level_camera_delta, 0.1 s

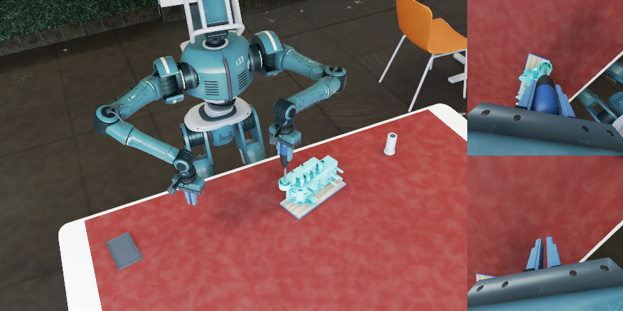R -249 1312 1196, 0 100 0, -92 0 39, 9. L 104 1172 1275, 0 100 0, -71 0 70, 34. Base. Camera 1454, -5 67 74, 100 7 0

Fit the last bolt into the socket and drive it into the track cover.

R500500500500500500501 L500506500500500500490 B500500500
